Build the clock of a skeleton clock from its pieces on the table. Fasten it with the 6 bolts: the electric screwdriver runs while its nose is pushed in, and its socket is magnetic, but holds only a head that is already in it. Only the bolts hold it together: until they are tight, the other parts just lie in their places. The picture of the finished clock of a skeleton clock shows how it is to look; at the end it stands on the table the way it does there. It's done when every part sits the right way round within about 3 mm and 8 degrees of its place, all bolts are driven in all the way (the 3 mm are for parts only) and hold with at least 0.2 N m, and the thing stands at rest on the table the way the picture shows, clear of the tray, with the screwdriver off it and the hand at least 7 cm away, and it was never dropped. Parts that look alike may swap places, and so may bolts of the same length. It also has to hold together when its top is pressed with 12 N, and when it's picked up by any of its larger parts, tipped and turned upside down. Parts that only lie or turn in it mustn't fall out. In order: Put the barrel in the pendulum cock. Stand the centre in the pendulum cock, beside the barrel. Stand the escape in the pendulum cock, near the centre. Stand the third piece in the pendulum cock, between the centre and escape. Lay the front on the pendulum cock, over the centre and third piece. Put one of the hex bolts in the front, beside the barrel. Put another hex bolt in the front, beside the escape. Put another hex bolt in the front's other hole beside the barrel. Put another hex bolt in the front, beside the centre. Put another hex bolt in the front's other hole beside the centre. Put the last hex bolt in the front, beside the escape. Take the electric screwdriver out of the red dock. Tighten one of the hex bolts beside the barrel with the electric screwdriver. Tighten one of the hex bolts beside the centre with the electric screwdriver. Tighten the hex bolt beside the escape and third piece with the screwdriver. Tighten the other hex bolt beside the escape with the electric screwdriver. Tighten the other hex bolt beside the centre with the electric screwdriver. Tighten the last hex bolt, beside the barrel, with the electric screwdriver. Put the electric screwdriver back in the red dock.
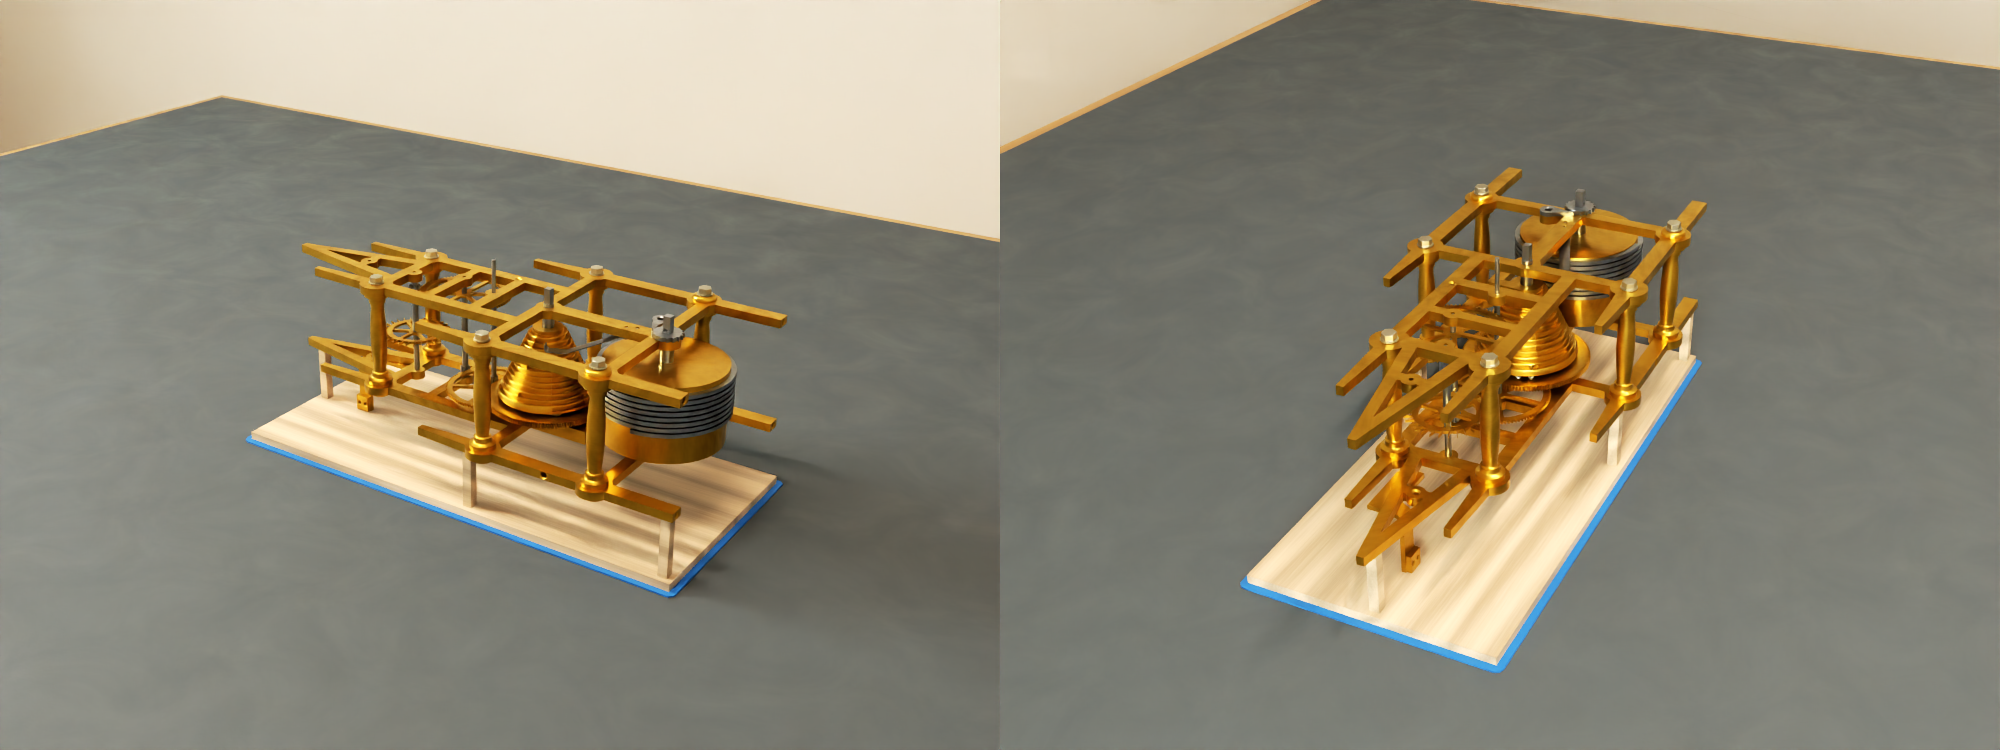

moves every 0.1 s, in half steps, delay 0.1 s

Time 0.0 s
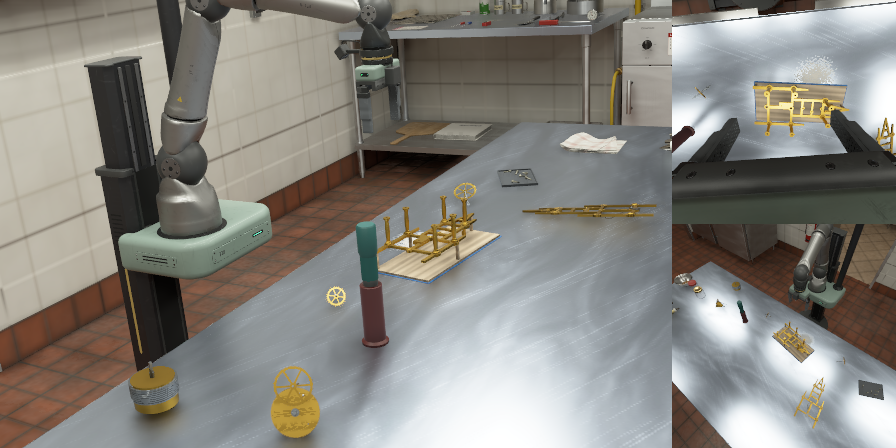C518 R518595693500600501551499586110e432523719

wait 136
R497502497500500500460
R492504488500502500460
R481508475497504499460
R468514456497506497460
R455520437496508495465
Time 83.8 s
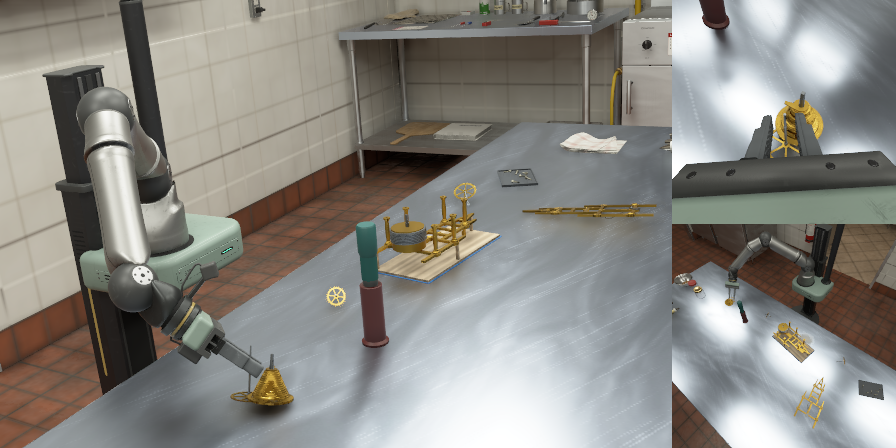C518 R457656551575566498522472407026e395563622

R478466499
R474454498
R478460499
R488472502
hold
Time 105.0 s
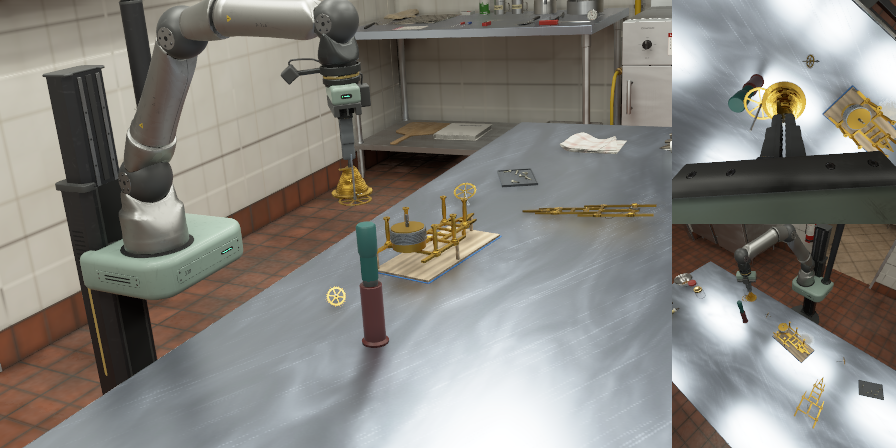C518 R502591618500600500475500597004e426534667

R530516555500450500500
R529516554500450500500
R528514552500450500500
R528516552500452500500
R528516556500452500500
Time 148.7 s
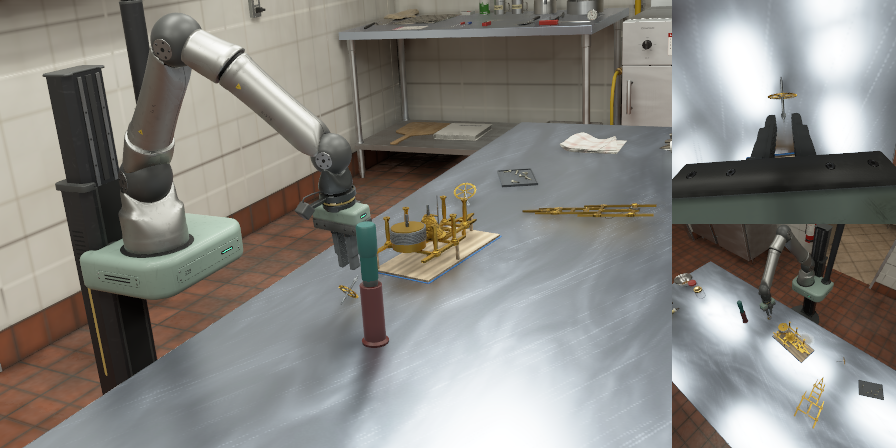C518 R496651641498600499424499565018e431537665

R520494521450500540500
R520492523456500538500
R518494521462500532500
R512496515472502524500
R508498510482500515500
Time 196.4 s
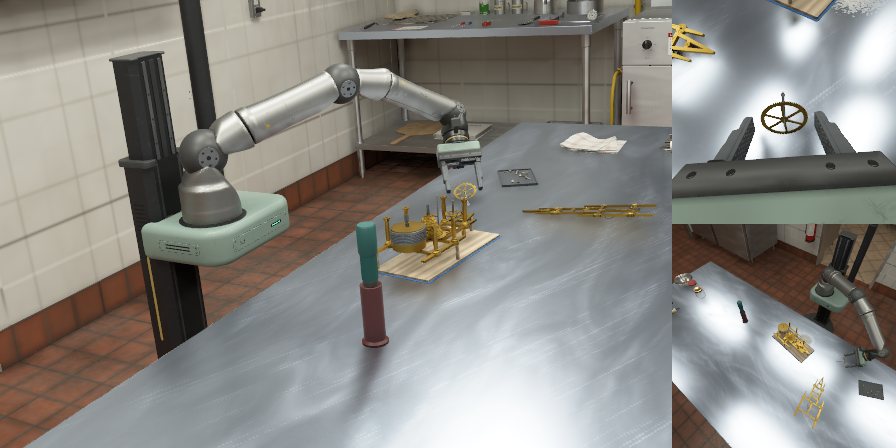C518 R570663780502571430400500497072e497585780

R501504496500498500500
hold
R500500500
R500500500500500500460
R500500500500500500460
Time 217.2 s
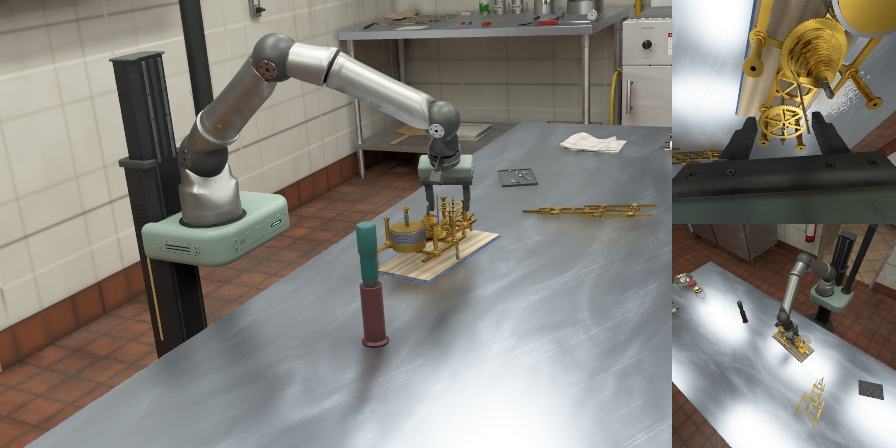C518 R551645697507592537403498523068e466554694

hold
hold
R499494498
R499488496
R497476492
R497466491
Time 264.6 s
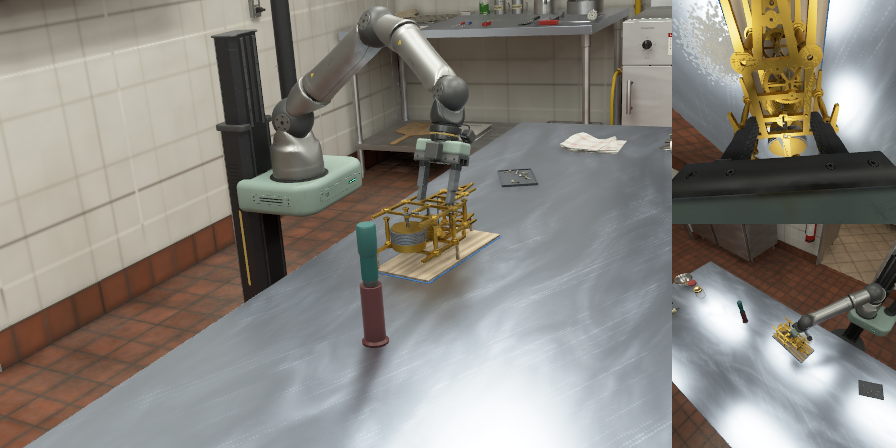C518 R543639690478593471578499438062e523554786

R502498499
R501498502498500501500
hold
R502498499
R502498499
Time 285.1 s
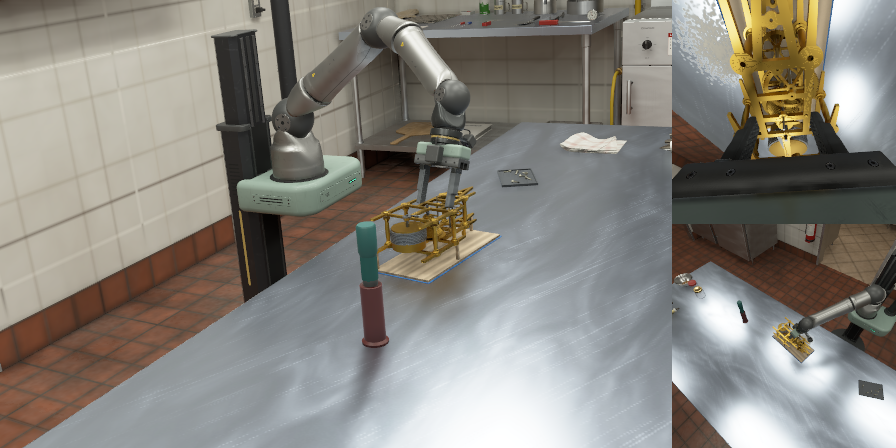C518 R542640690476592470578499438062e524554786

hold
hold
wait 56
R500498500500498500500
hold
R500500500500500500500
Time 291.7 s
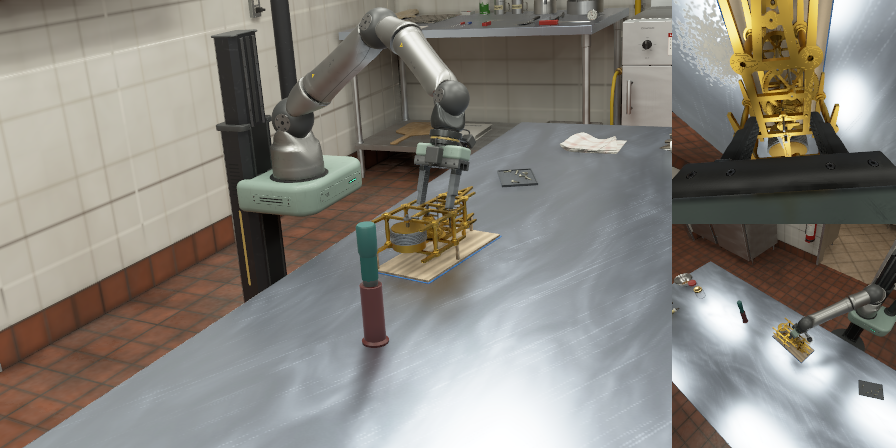C518 R542641690477593471578500438062e524554785

hold
R500500500500500500500
R500500500
hold
R500500500502500499500
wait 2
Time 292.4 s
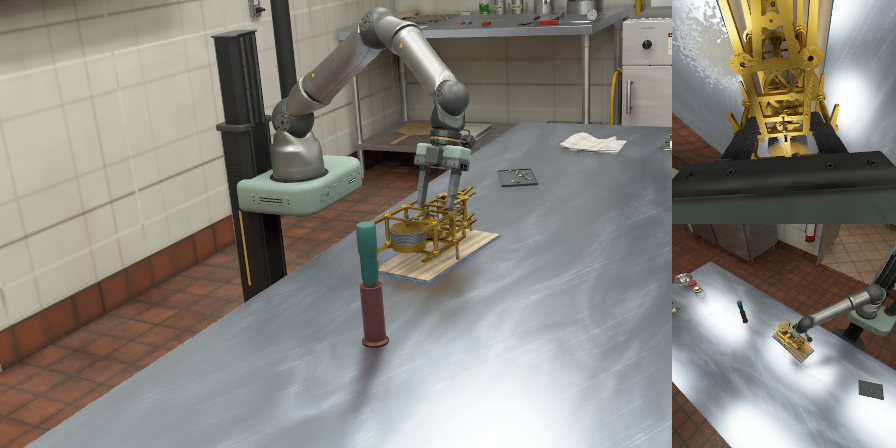C518 R543641690478593471578499438062e524554785

hold
hold
hold
hold
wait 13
R500504500500498500514
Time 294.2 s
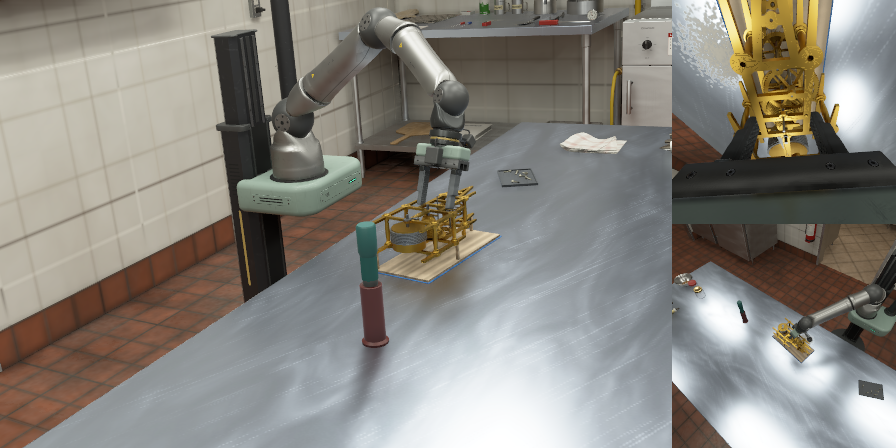C518 R543641690478593472578499438062e523554785

R500504500500500500510
hold
R500500500
R500498500
R501490502501498497500
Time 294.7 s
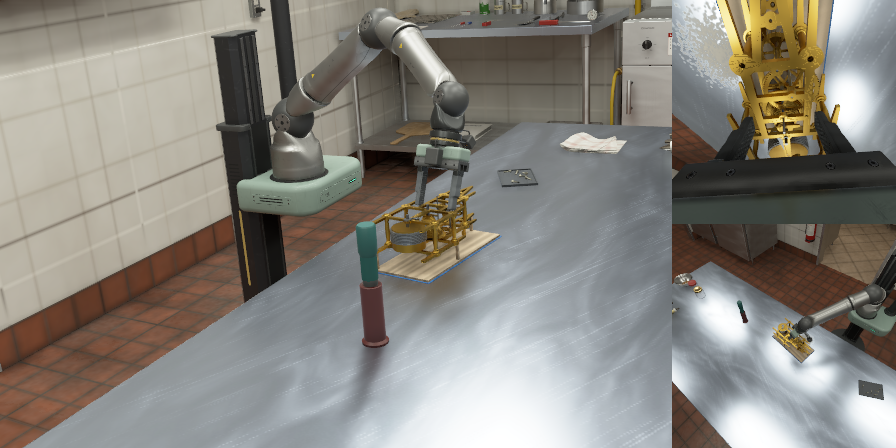C518 R543642690478593472578500438072e524554785

R503480501505500496500
R503474503515500488500
R506474506527500480500
R504472507531500474500
R504476507531500474500
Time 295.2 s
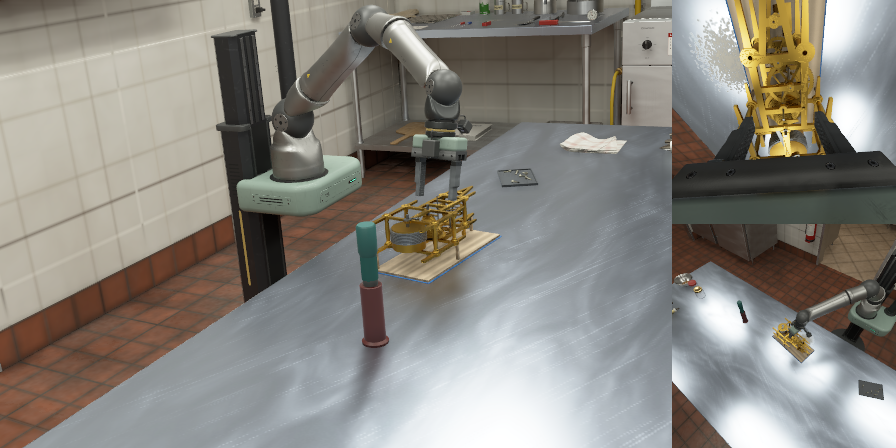C518 R544635691491599488578499438072e516552779

R504480505523500481500
R503486503515500488500
hold
hold
hold
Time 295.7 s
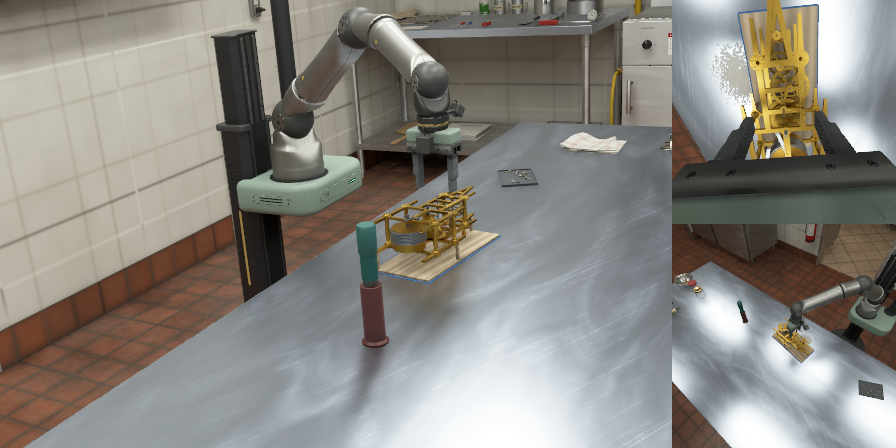C518 R544632692501600500578500438072e511552774

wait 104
R501500504502500499533
R506500513502498499500
R513502525501496497500
R526504546503494497500
R535504566504490499500
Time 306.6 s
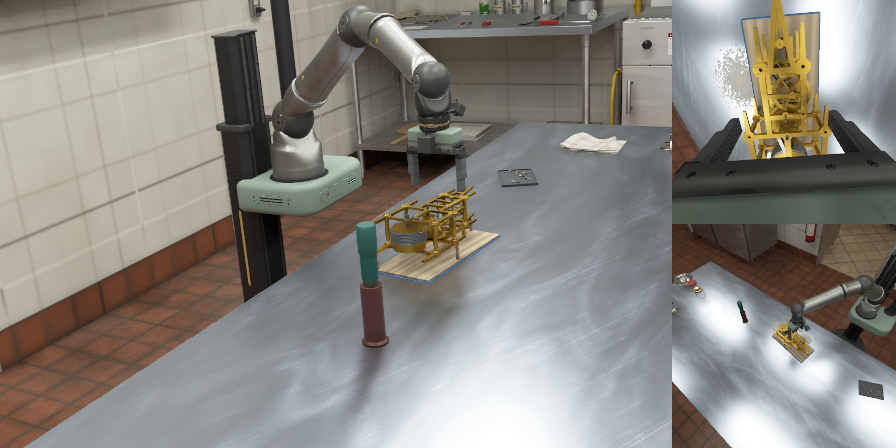C518 R546632696502600501580499440105e511549777

R545502582506488498500
R549502589507486496500
R550502591507486496500
R548502591507486496500
R550504591507486496500
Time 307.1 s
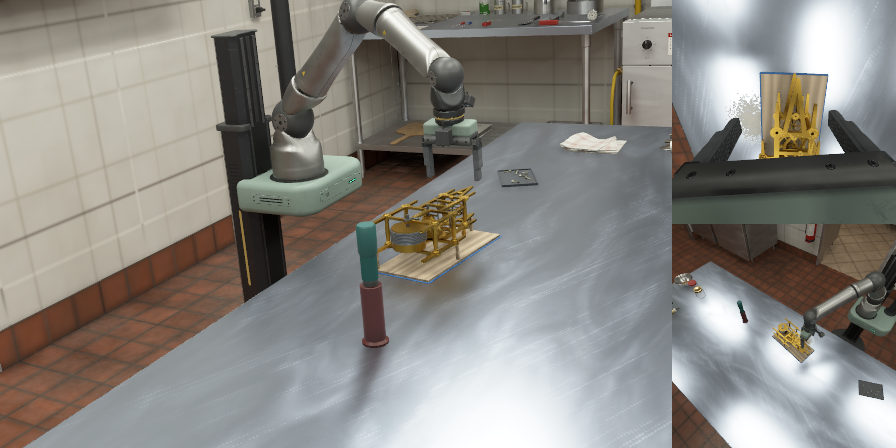C518 R560633722505600508587499451105e512542789

R551508588508486497500
R551512588508486497500
R550516591508486497500
R548516591508486497500
R549518593508486497500
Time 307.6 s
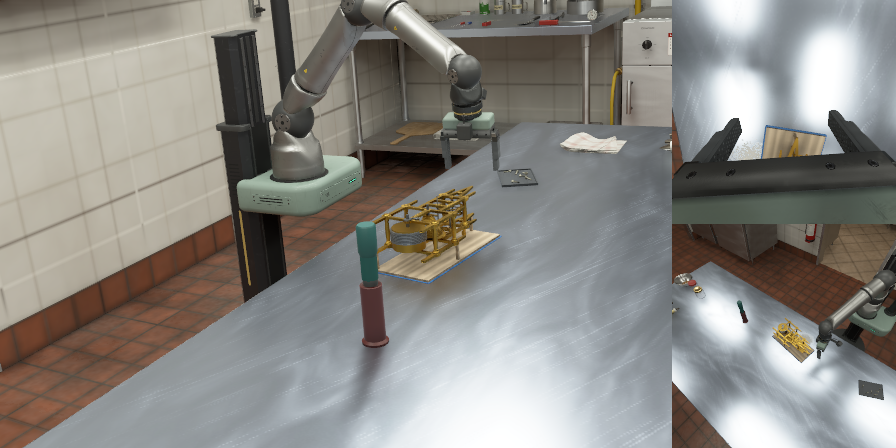C518 R573636744506599514592500462105e514540797

R549518593508486497500
R549518593508486497500
R548520591508486499500
R549522589508486499500
R549522593508486497500e526512527
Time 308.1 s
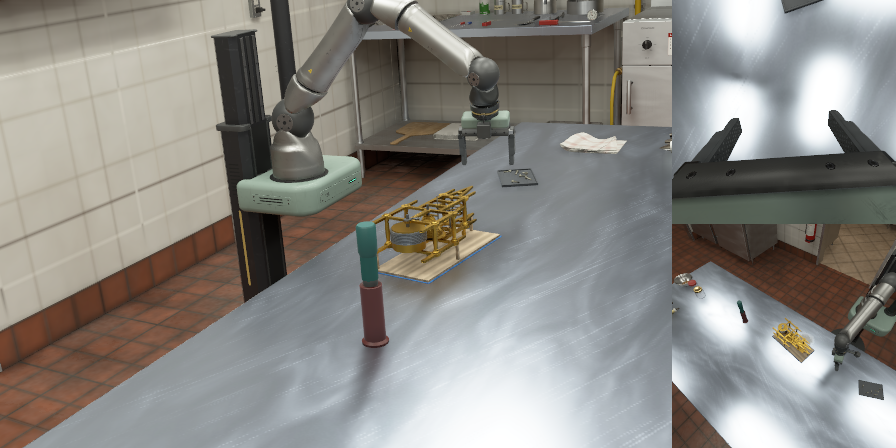C518 R588642772505597523597501476105e519541804

R545520595508486497500
R547518594508486497500
R548518591508486497500
R550518591508486497500
R549518589508486497500
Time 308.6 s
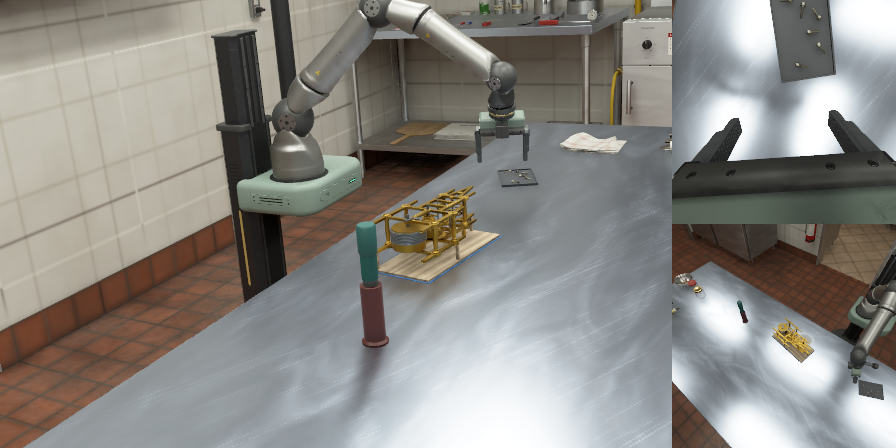C518 R599647795503596529599500488105e527546811

R544518580508488497500
R535514566508490497500
R524510547506492498500
R515506526
R506502513
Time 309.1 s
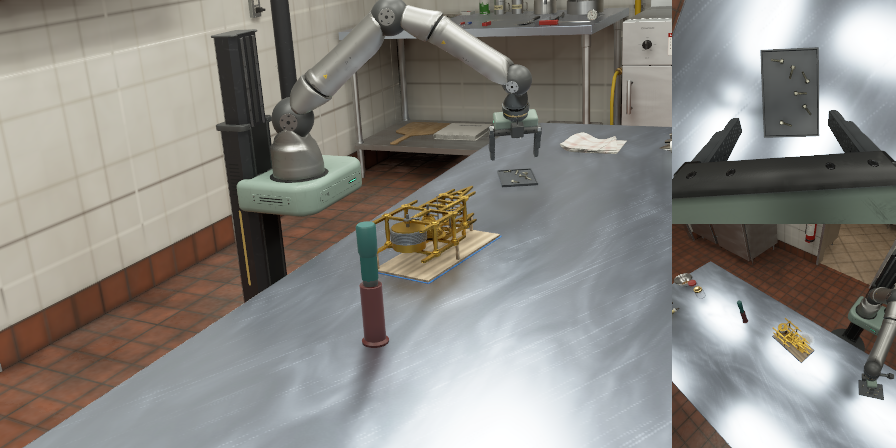C518 R609651814502594535600499498105e533551814

hold
R500500500
hold
hold
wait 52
R500500500500498500460
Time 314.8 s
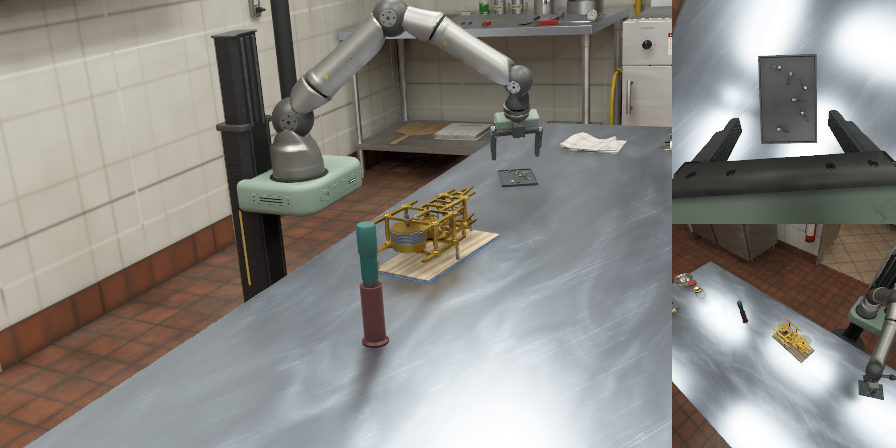C518 R609651814502594535600499497105e533551814

R500502500496496499460
R502504499491494499460
R503508501485490499460
R503512501474484498460
R505516502463478496484
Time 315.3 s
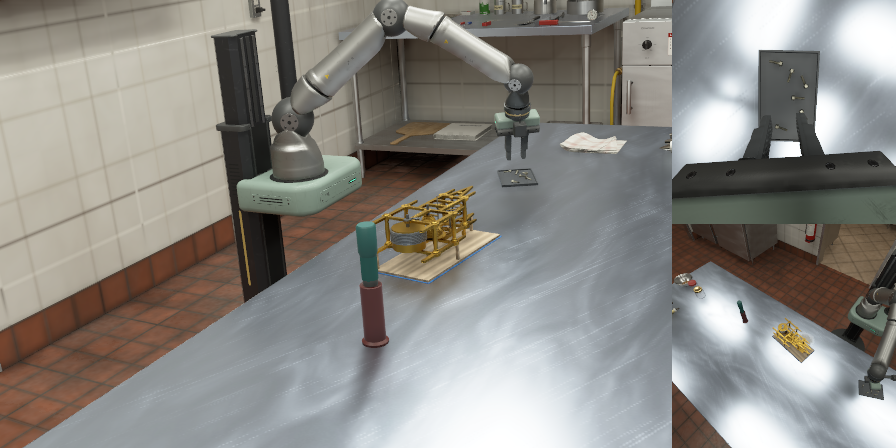C518 R610653814500597523600498506020e533551819

R508516506456474494500
R510516505452470491500
R512516504451468487500
R514514504452470485500
R515512506454470482500
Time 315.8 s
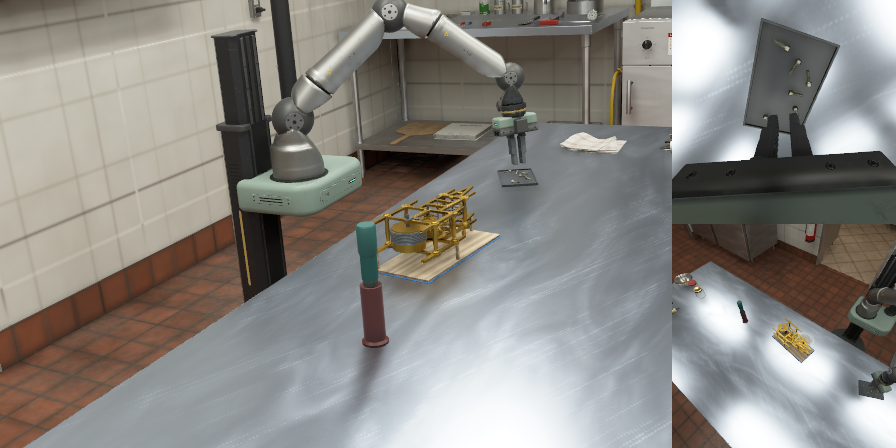C518 R613658815512597478593497537013e532551838

R513508506458474483500
R511506507463478485500
R508506504473482490500
R505506502483488493500
hold
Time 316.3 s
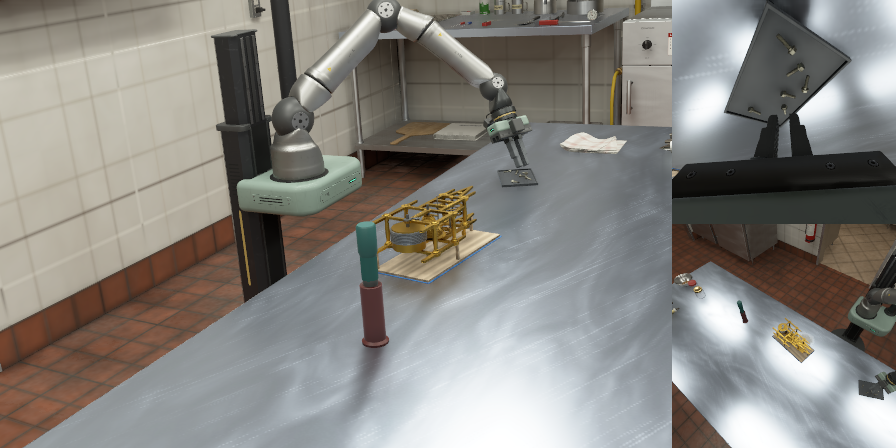C518 R616659816527587458585499552013e529553856

hold
hold
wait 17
R501506497498498501500
R504516492
R507526489500498500500
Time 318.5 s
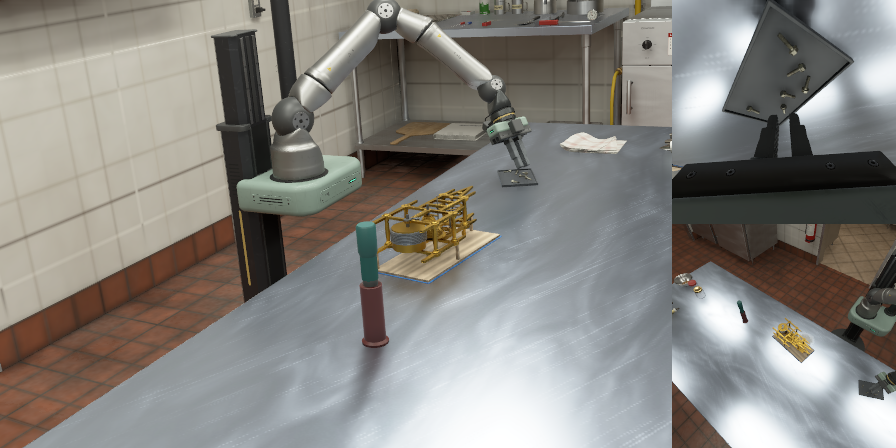C518 R616661816527586457585500553013e530554857

R510530486500496500500
R508524487
R503514490
R499506498
R500504500
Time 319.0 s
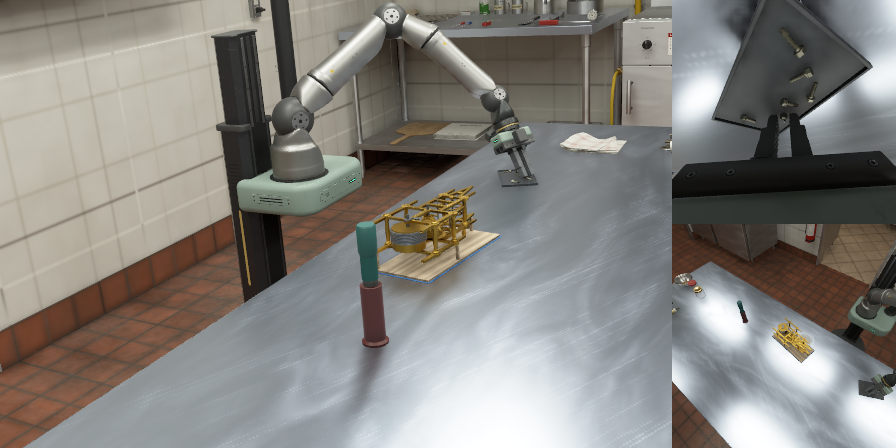C518 R618666813528586457584500555013e533558856

hold
R500502500500500500497
R501502502500500500497
R501500502500500500505
R500500500
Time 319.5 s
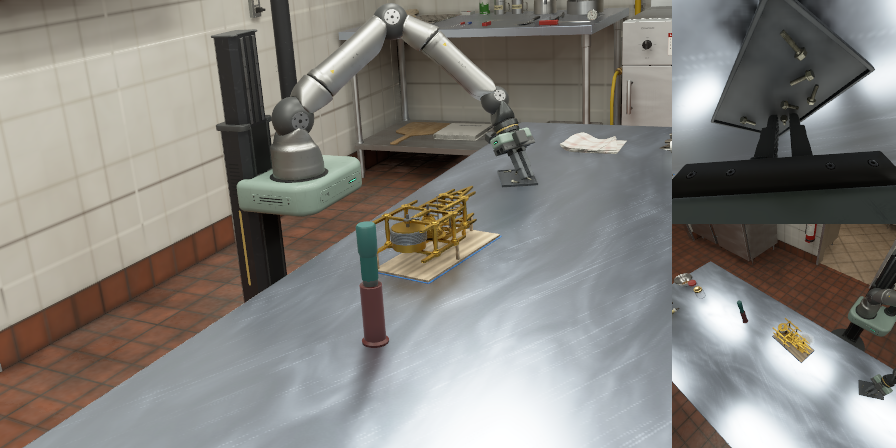C518 R618666813528586457584500555013e534558856

hold
R500500500500500500505
hold
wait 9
R500498500
R500490500
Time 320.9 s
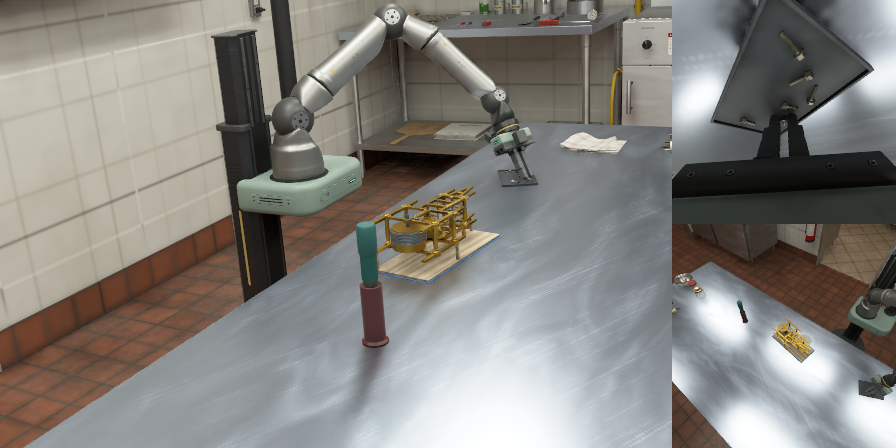C518 R618666813528586457584500555008e534558856

R500478500
R500464500
R500456500
R500462500
R500476500
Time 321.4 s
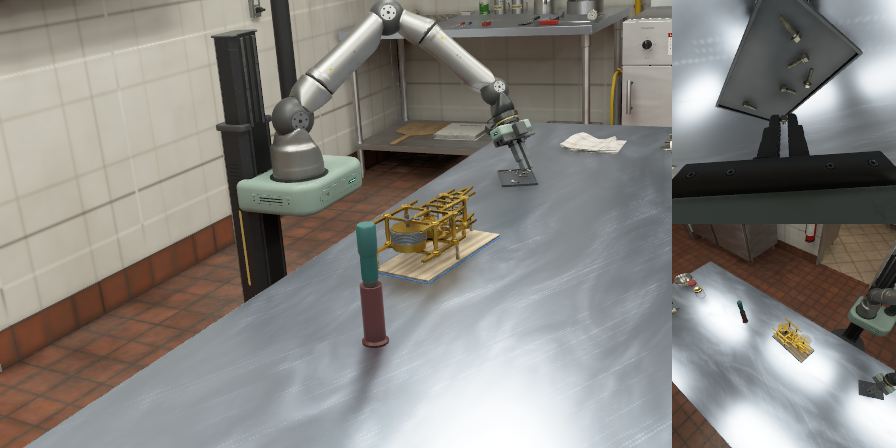C518 R618657813528586458584500555008e530553854

hold
R502498499
hold
hold
hold
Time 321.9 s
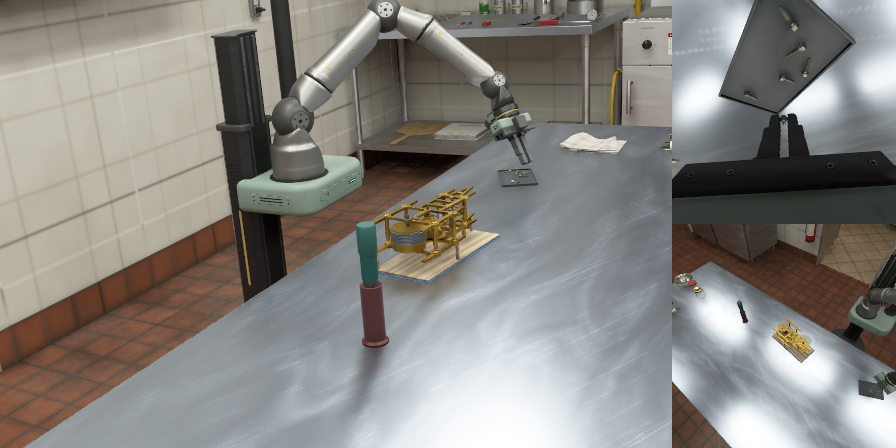C518 R618656813528586458584500555008e530552854

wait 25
R496498493502502499500
R488496485504508501500
R478492467509516501500
R465488448514524504500
R456484433519530506500
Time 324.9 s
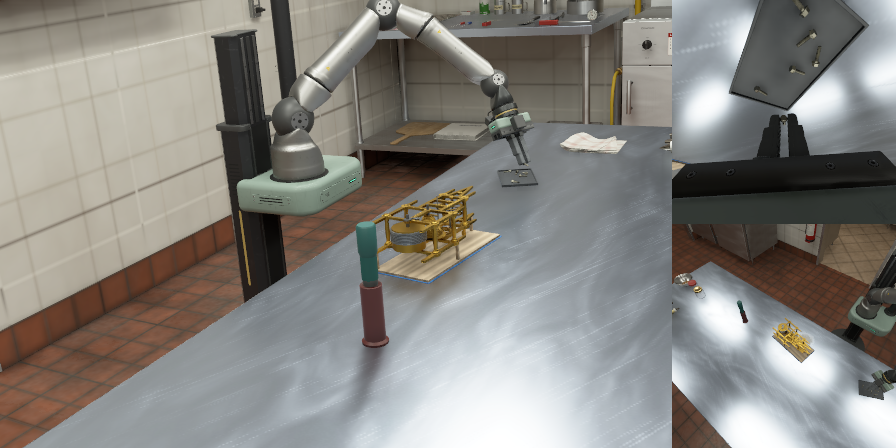C518 R613654806522589460590498545008e529549848

R450480422523534507500
R447480414523538507500
R447478413523538507500
R447476414523538505500
R446476417524538502500
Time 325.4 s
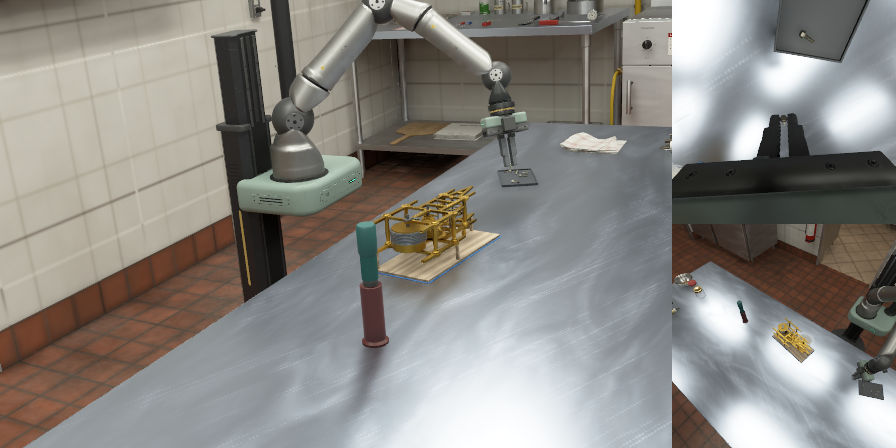C518 R599649783506597476599497511008e526543829

R449476418523538500500
R451476418523538499500
R453476419524538496500
R455478418523538494500
R457480417523538492500
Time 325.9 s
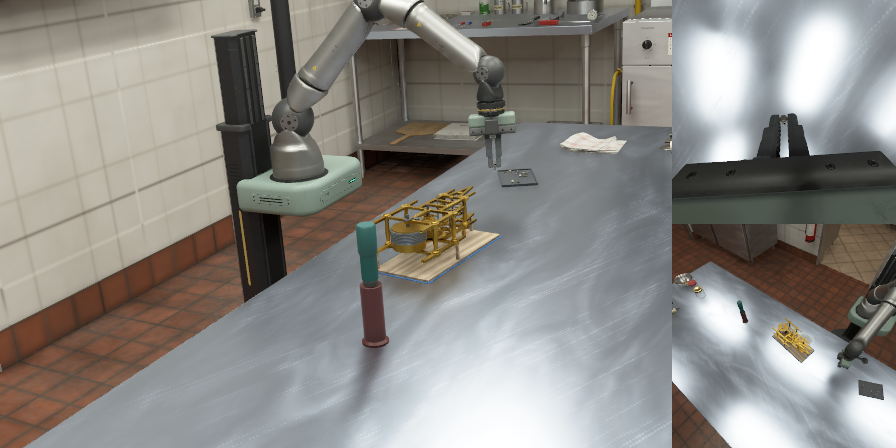C518 R585642761503600497596496473008e521540811

R456480416523538492500
R456478414522540490500
R458476415520538491500
R458474415520538489500
R460476414518538485500
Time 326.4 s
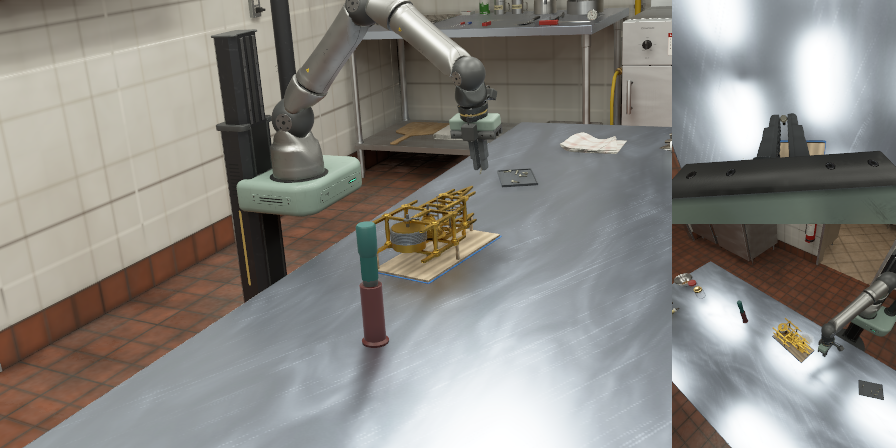C518 R573635735516597515577497437008e515541795

R459476412518538483500
R459478411517538482500
R458482409515540482500
R455482405512540481500
R457482405512540479500
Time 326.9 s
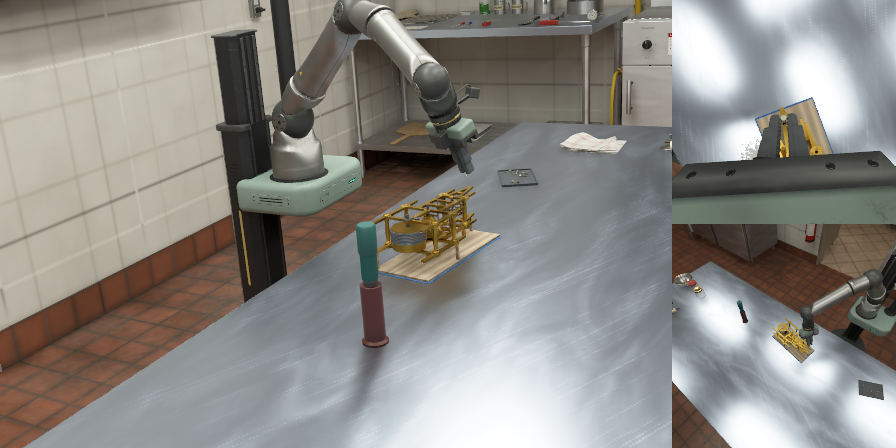C518 R561629710540590519548497413008e507545779

R456482407511540477500
R456486409509540476500
R456490409507540477500
R456498407505538477500
R454502404502540476500
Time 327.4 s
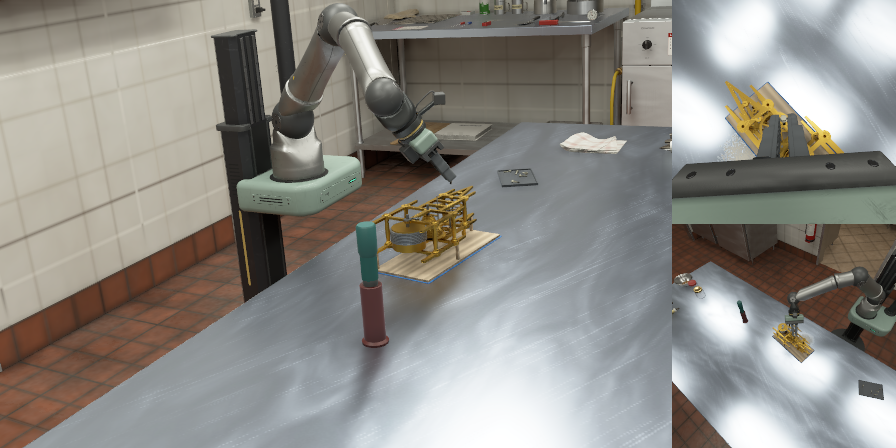C518 R550627687561579508516498401008e497549766

R454506402500540475500e469526460
R456510401498540475500
R463520417497534480500
R473530440497524486500
R486534465499514492500
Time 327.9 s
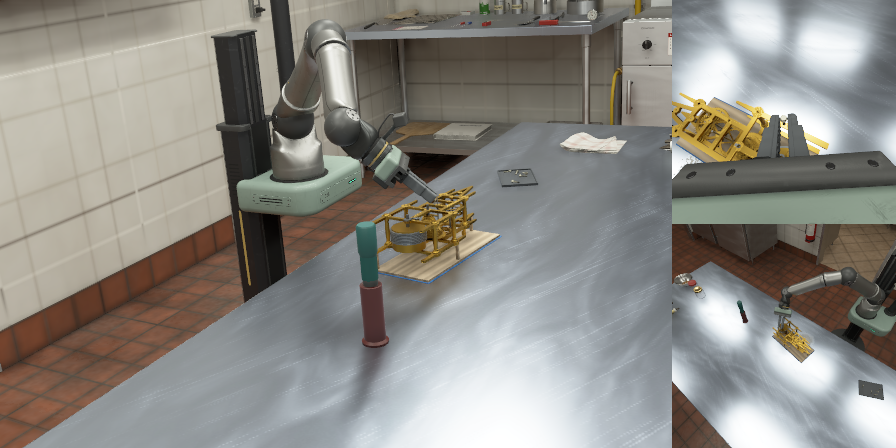C518 R539631664574565486483497401008e489557755

R497530486
R502518499499502498500
hold
hold
R500500500
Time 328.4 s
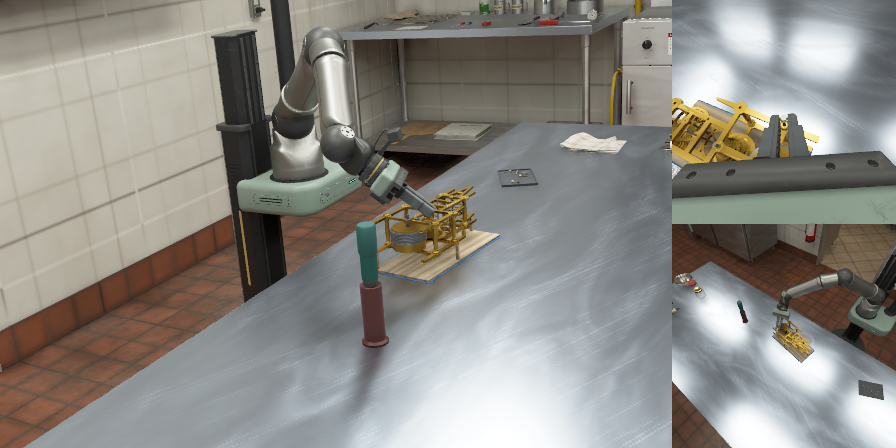C518 R539635662575564483480498402008e489559754

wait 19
R500502500
R500504500498500501500
R500504500
R503502501
R502504499
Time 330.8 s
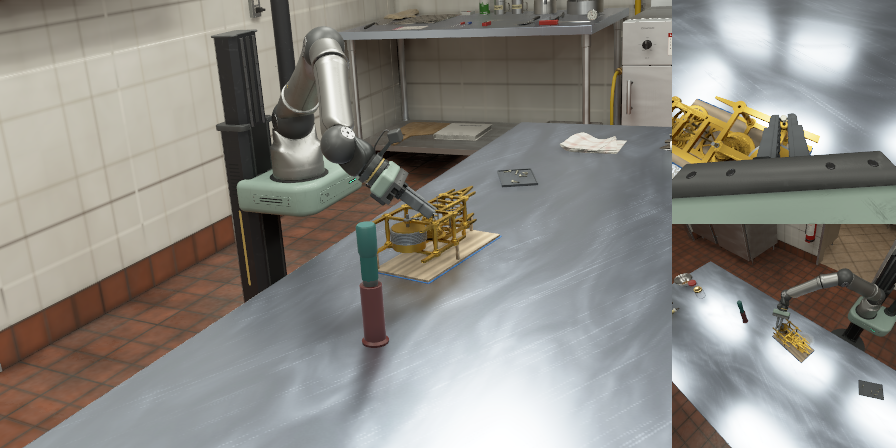C518 R539636662575564483480497402008e489559754

hold
R500502500
R498502501
R498504501
hold
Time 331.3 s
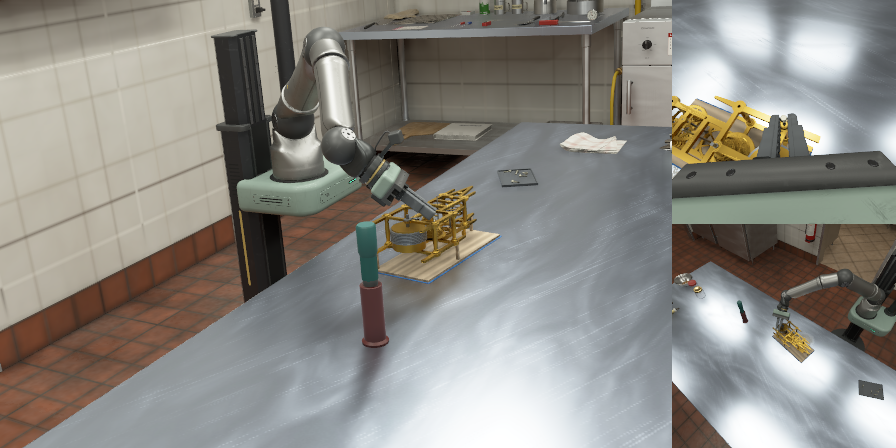C518 R539637662575564483480497402008e489560753

R500504500
R500506500
hold
hold
hold
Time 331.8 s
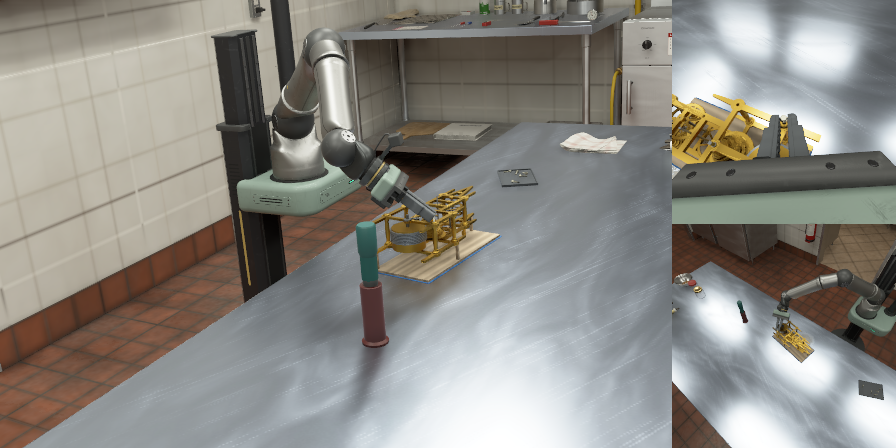C518 R539637662575564483480497402008e489560753

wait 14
R500502500
R502504499
R502506499
R500506500
hold
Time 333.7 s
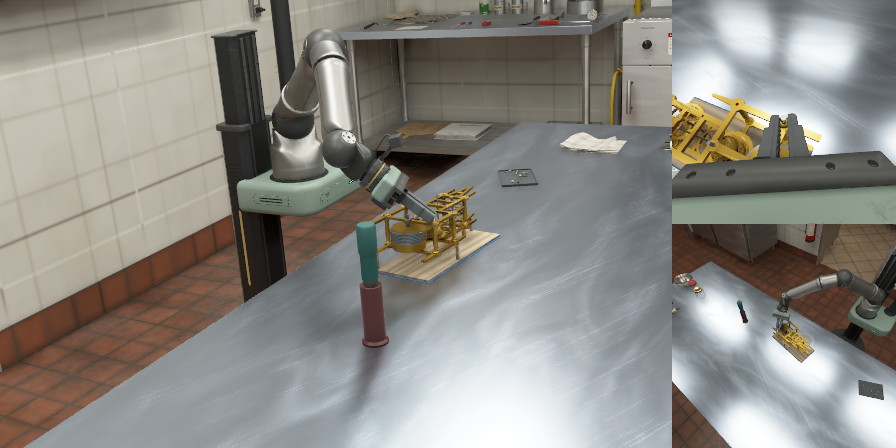C518 R539638662575564483481497402008e489560753

hold
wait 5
R500500500500500500514
R500500500500500500507
R500500500500500500496
hold
